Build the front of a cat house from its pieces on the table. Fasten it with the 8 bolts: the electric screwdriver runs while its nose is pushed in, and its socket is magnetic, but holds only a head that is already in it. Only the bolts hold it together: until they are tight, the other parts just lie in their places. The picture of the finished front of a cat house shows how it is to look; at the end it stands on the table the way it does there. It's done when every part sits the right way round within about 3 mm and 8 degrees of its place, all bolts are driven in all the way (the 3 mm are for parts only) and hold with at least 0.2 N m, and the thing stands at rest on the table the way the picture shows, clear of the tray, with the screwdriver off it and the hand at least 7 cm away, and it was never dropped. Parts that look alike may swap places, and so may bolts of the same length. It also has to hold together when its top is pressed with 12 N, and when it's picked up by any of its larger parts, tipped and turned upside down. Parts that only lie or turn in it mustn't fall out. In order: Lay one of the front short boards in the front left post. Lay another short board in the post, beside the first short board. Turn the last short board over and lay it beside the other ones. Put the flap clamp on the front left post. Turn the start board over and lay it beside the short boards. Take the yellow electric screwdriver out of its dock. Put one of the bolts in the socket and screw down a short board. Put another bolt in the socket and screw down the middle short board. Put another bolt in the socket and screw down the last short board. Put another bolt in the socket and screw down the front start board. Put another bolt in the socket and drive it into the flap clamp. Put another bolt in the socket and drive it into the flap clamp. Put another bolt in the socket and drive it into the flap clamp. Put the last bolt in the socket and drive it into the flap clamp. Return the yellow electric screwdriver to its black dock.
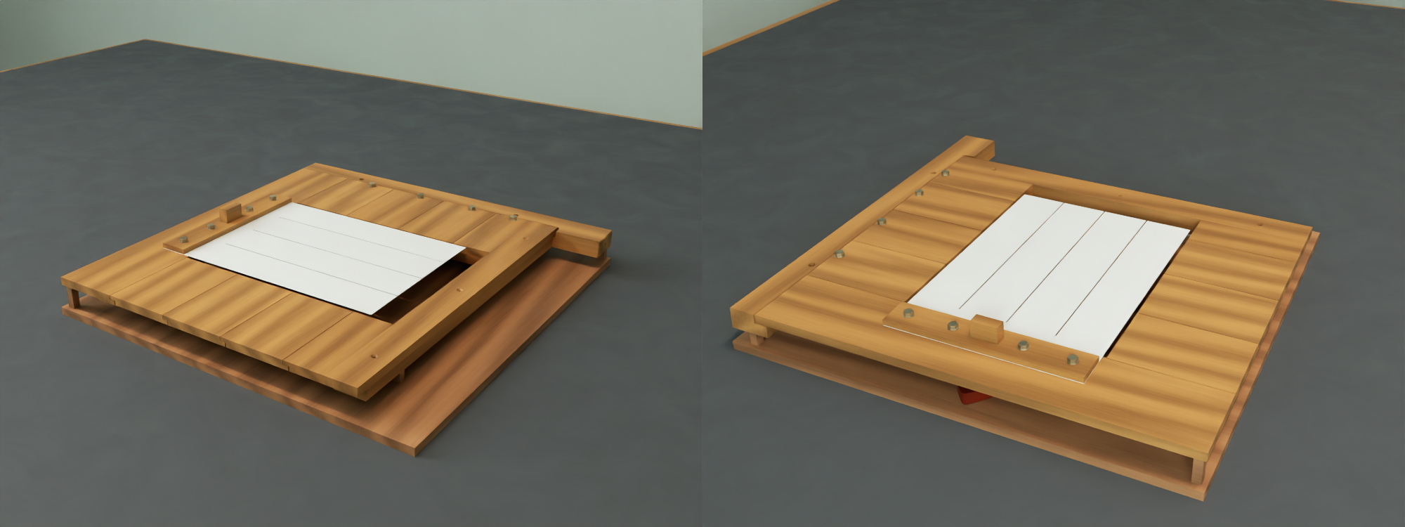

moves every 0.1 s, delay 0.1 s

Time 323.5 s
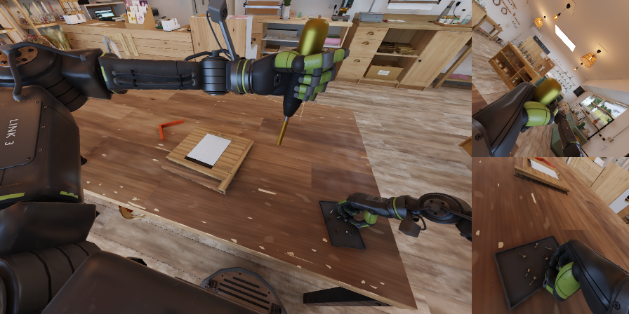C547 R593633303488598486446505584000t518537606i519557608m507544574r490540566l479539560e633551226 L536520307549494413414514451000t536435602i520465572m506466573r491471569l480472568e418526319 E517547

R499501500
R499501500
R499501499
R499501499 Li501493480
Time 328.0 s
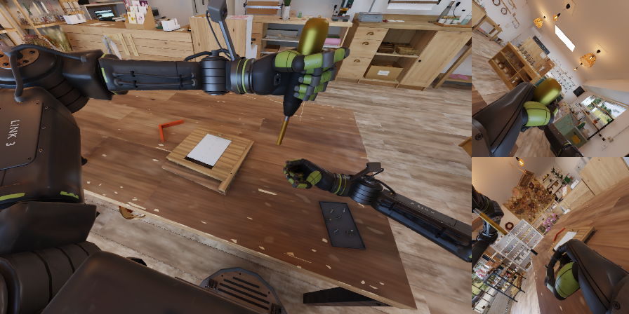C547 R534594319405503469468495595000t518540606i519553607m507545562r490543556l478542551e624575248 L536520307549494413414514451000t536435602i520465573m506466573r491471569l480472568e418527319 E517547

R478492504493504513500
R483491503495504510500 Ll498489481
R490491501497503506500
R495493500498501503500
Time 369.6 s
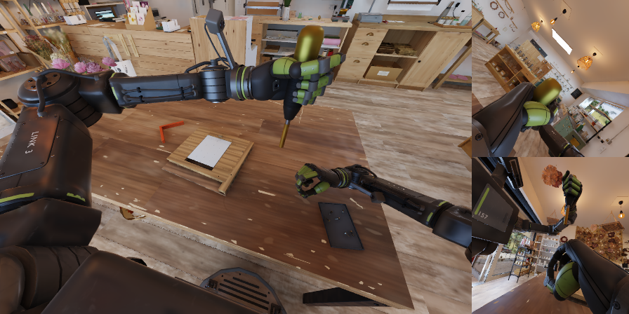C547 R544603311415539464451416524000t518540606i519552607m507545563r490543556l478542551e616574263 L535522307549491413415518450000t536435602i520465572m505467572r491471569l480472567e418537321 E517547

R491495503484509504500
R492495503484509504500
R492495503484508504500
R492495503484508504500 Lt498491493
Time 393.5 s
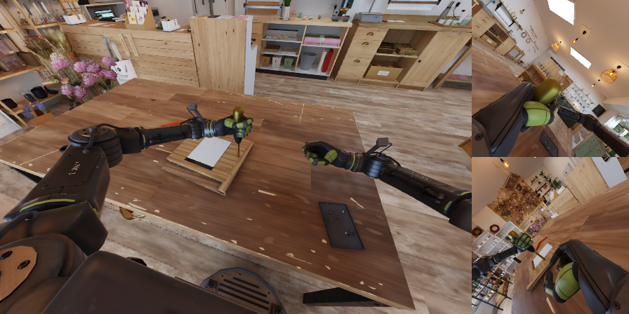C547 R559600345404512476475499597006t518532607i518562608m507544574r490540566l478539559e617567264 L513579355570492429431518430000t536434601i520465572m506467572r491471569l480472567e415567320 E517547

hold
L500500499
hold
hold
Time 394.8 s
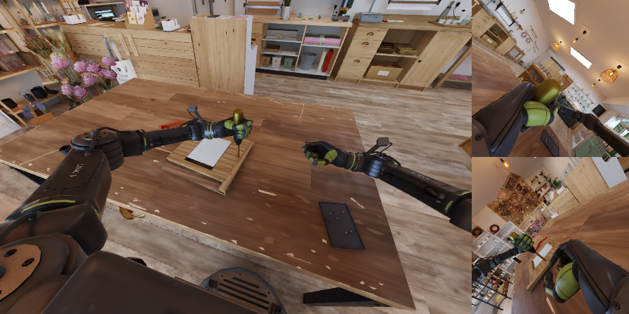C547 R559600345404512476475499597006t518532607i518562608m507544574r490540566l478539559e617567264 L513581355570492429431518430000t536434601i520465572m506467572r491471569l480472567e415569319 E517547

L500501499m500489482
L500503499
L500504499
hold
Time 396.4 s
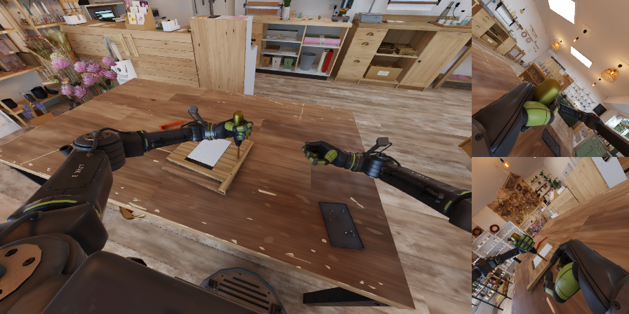C547 R559600345404512476475499597006t518532607i518562608m507544574r490540566l478539559e617567265 L513583355570493429431518430000t536434601i520465572m506467572r491471569l480472567e416570320 E517547

hold
hold
hold
hold
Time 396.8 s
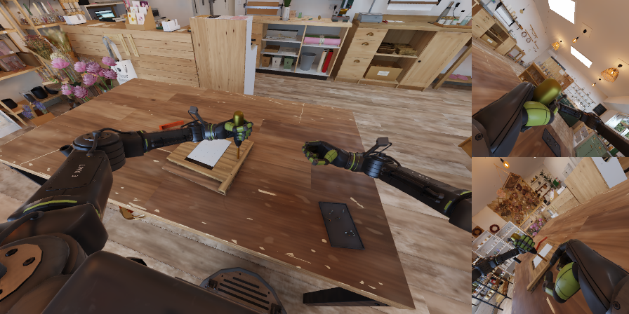C547 R559600345404512476475499597006t518532607i518562608m507544574r490540566l478539559e617567265 L513583355570493429431518431000t536434601i520465572m505467572r491471569l480472567e416570320 E517547

L499503500
hold
hold
Li501492481
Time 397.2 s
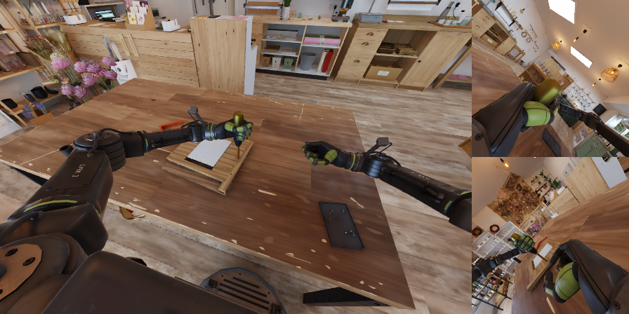C547 R559600345404512476475499597006t518532607i518562608m507544574r490540566l478539559e617567265 L513583355570493429430518430000t536434601i520465572m505467572r491471569l480472567e416570320 E517547

hold
hold
hold
L499503500l499489481
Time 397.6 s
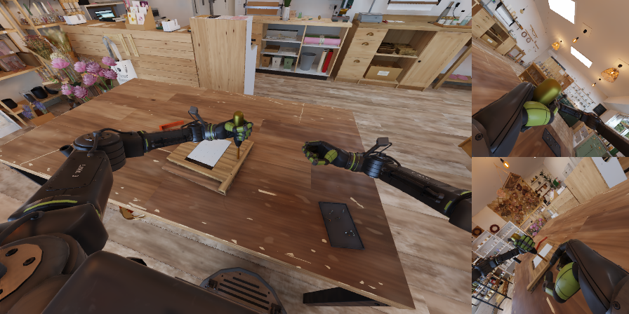C547 R559600345404512476475499597006t518532607i518562608m507544574r490540566l478539559e617567265 L513583355570493429431518430000t536434601i519465572m505467572r491471569l479472567e416570320 E517547

hold
hold
hold
hold
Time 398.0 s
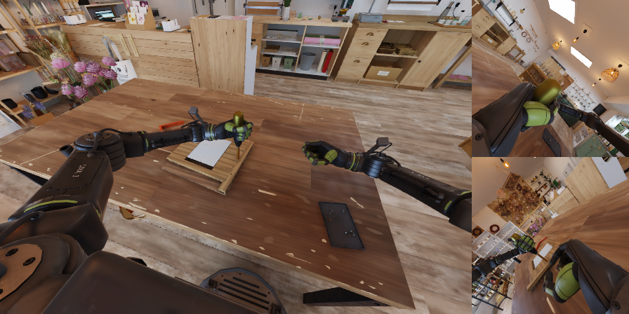C547 R559600345404512476475499597006t518532607i518562608m507544574r490540566l478539559e617567265 L513583355570493429431518430000t536434601i519465572m505467572r491471569l480472567e416570320 E517547

Lm500489481
hold
hold
L499503499
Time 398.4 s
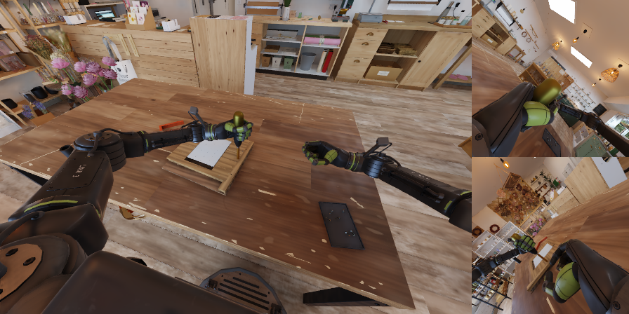C547 R559600345404512476475499597006t518532607i518562608m507544574r490540566l478539559e617567265 L513583355570493429431518430000t536434601i519465572m505467572r491471569l480472567e416570320 E517547

hold
Li502492481r499487480
hold
hold
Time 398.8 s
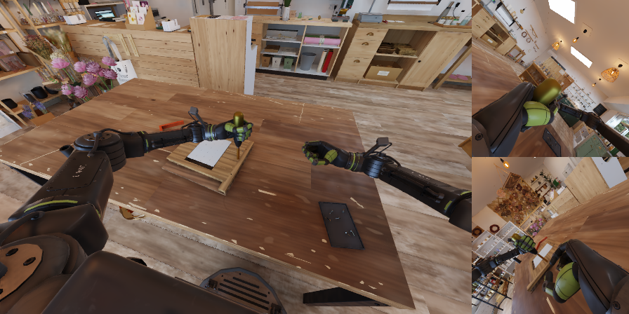C547 R559600345404512476475499597006t518532607i518562608m507544574r490540566l478539559e617567265 L513584355570493429431518430000t536434601i519465572m505467572r491471569l480472567e416570320 E517547

hold
L499503500
hold
hold
Lt498492495
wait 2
Le500532489
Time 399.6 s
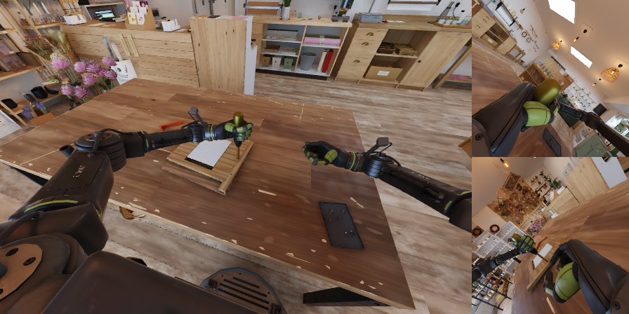C547 R559600345404512476475499597006t518532607i518562608m507544574r490540566l478539559e617567265 L513584355570493429431518430000t537434601i520465572m506467572r491471569l480472567e416570320 E517547

hold
hold
hold
hold
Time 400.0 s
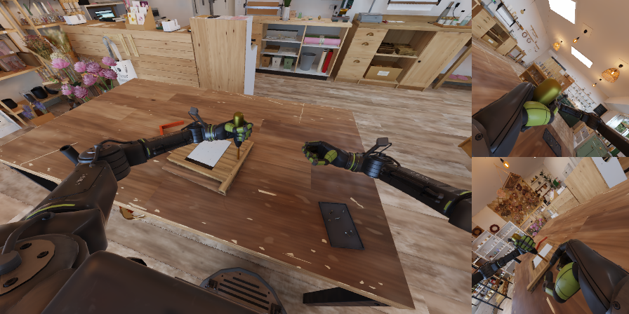C547 R559600345404512476475499597006t518532607i518562608m507544574r490540566l478539559e617567265 L513584355570493429431518430000t537434601i520465572m506467572r491471569l480472567e416578317 E517547

Lm500489482
hold
Lr498487480
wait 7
Li501492481m499489482
hold
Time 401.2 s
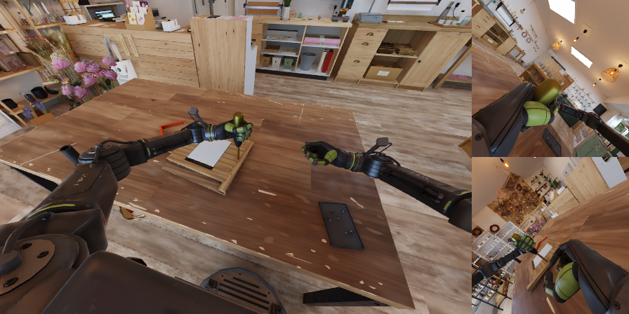C547 R559600345404512476475499597006t518532607i518562608m507544574r490540566l478539559e616567265 L513584355570493429431518430000t537434601i519465572m505467572r491471569l480472567e416578317 E517547

hold
Lt497492496
hold
hold
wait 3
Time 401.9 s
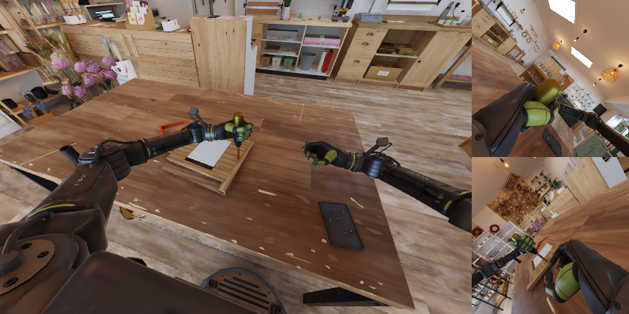C547 R559600345404512476475499597006t518532607i518562608m507544574r490540566l478539559e616567265 L513584355570493429431518430000t537435602i519465572m505467572r491471569l480472567e416578317 E517547

hold
hold
hold
Lt497491494
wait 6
L499501500500499500500m500489482
L500500500500497500500l498489481
L500498501501496499500i502492481
L499496500501497499500
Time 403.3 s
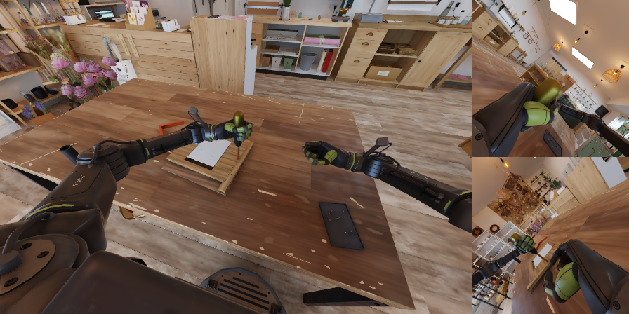C547 R559600345404512476475499597006t518532607i518562608m507544574r490540566l478539559e616567265 L514583355572493431432518429000t536435602i519465572m505467572r491471569l479472567e415578317 E517547

L499494500500498500500
R500499499 L500490500
L500490499t497492495
L500494498
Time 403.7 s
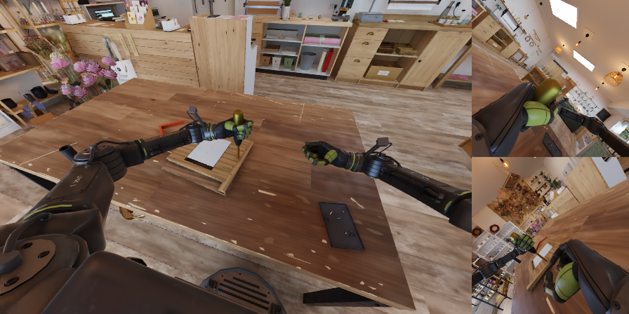C547 R559600345404512476475499597006t518532607i518562608m507544574r490540566l478539559e617567264 L514581355573492432434518427000t536435602i520465572m505467572r491471569l479472567e413578315 E517547

Ll499489481
hold
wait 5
L500494499
L500489499
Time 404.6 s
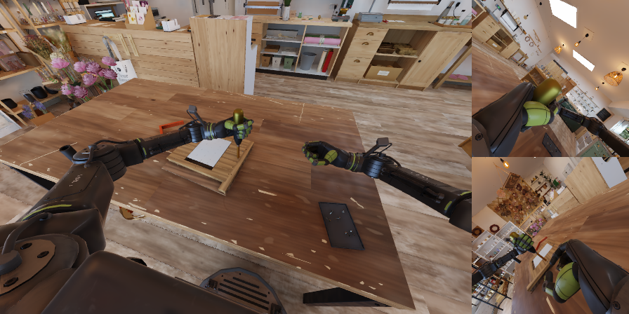C547 R559600345404512476475499597006t518532607i518562608m507544574r490540566l478539559e617567264 L514581355573492432434518427000t536435602i520465572m505467572r491471569l480472567e413577316 E517547

L500480499
Rt500501500i500499500 L500471498
R500499498501499499500t500501499i500498499 L500469498r499487479
R500499497502498498500t500504498i500496498m500500498r500501498l501500499 L500474498
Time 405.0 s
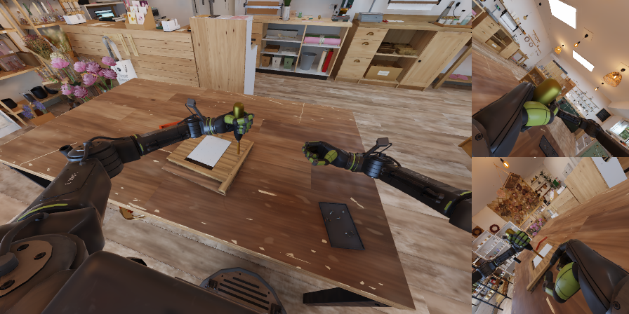C547 R559600345404512476475499597006t518532607i518562608m507544574r490540566l478539559e617567264 L514574355573492432434518427000t536435602i520465572m505467572r491471569l480472567e412574316 E517547

R501500496505495496500t500505498i500496498m500500497r500500497l501500497 L500484499
R502501495508492494500m500500497r500500497 L499493500
R503501494510490492500i500498499m500500497r500500497l501500497 L499499500
R503501493511489491500t500501500i500498500m500500497r500500497l501500498
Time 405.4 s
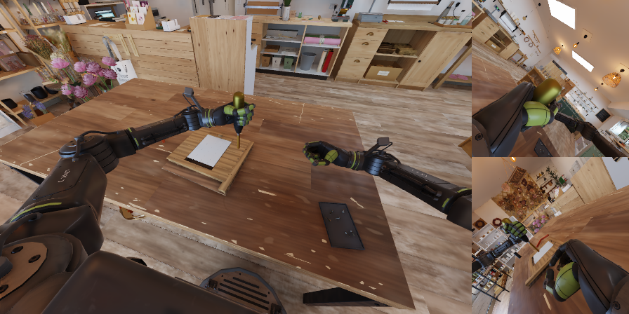C547 R560601344407519470468494595000t518537605i519558606m507544571r490540563l479539557e615567266 L514567355573492432434518427000t536435602i520465572m505467572r491471569l480472567e411571317 E517547

R502502492512488492500t500501500m500500497r500500497l500500498
R502502491512488492500t500502500i500498500m500500497r500500497l500500498
R502501491512487492500i500498500m500500497r500500497l500500498
R503501491512487492500t500502500i500498500m500500497r500501497l500501498
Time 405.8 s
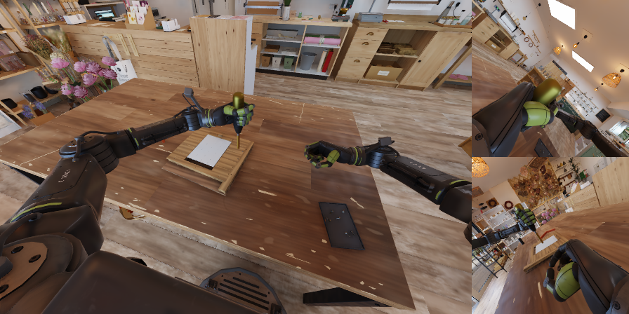C547 R561603340416537460452484586000t518538605i519556606m507544567r490540560l479539554e613566270 L514567355573492432434518427000t536435602i520465572m505467572r491471569l480472567e411571316 E517547

R502502492512487493500t500498502i500502502m500498505r499502506l499501505
R502502492512487493500m500499505r500500508l500500507 Lr499487480
R502502491512487493500l500499506
R502502491512486494500m499502505r500500502
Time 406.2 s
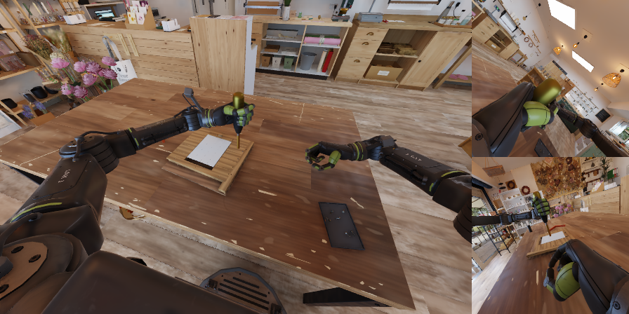C547 R563605337430553453434476571000t518538606i519556608m507542569r490541563l478540557e609564274 L514567355573492432434518427000t536435602i520465572m505467572r491471569l480472567e411571316 E517547

R502502491511486495500r500500501 L500498498
R502502491511486495500
R503502490512486494500m500500501 Lt498492495
R502502490512485495500 Lr498487480
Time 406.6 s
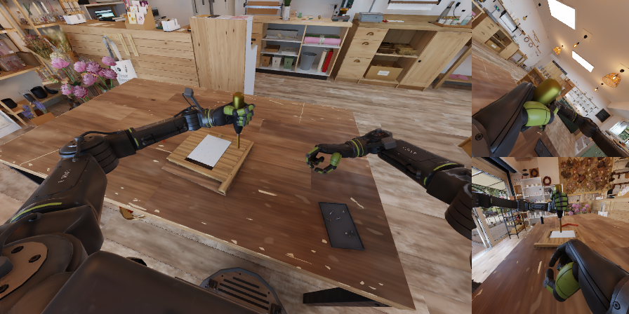C547 R565607334444567450419471552000t518537607i519557608m506544574r490540566l479539560e607562276 L514567355573492432434518427000t536435602i520465572m505467572r492471569l480472567e411571316 E517547

R502502490511485495500
R502502490511485496500
R503502490511485496500
R502503490510486496500
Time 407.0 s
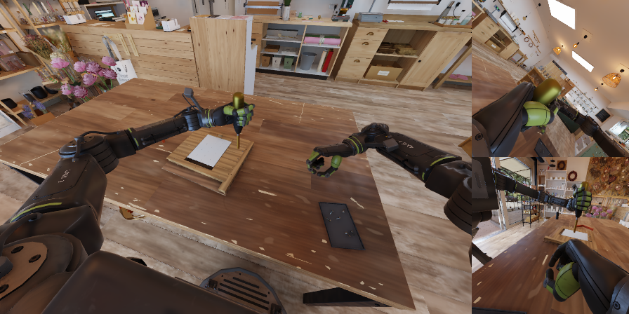C547 R567609330461579453408471527000t518537607i519557608m506543574r490540566l479539560e606560278 L514567355573492432434518427000t537435602i520465572m505467572r491471569l480472567e411571316 E517547

R502502490510485496500
R503502490510484497500
R502503490510484497500e497492503
R502504490509484497500
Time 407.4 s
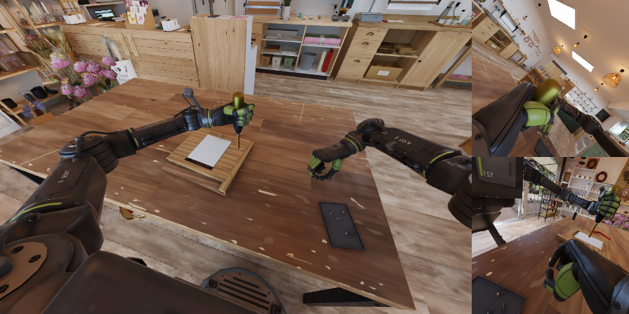C547 R569611326475587458404473502000t518537607i519557608m506543574r490540566l479539560e605557278 L514567355573492432434518427000t537435602i520465572m505467572r491471569l480472567e411571316 E517547

R503503490509484497500
R503503489509483497500 Ll499489480
R503502489509483498500
R503503489509483498500
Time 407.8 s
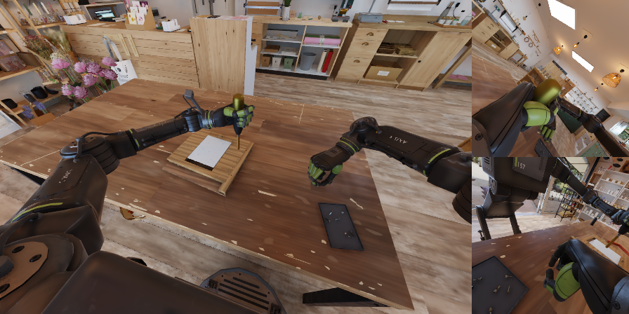C547 R570614323489593466405479475000t518537607i519557608m506543574r490540566l479539560e606555278 L514568355573492432434518427000t537435602i520465572m505467572r491471569l480472567e411571316 E517547

R504504490508483498500
R504503490507484498500 Lt497492496
R503504490507483498500
R503504490507483498500
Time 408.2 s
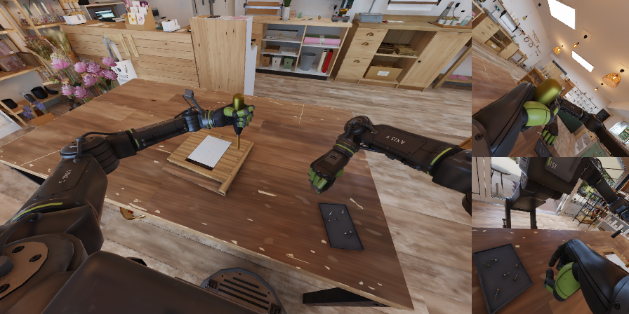C547 R572616319498597476414486450000t518537607i519557608m506543574r490540566l479539560e607553277 L514568355573492432434518427000t537435602i520465572m505467572r491471569l480472567e411571316 E517547

R503503489506482498500
R504503489506482498500 Lr499487480
R504504489506482498500 Lt497492494
R504504489505482499500
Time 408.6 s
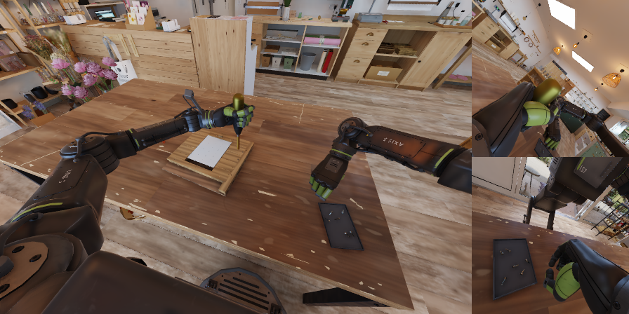C547 R574618316506599487431495428000t518537607i519557608m506543574r490540566l479539560e608551276 L514568355573492432434518427000t537435603i520465572m505467572r491471569l480472567e411571316 E517547

R504504489504482499500
R504504490504482498500e500494499 Lt497492495
R503504490504482498500 Ll499489481
R503504489504482498500
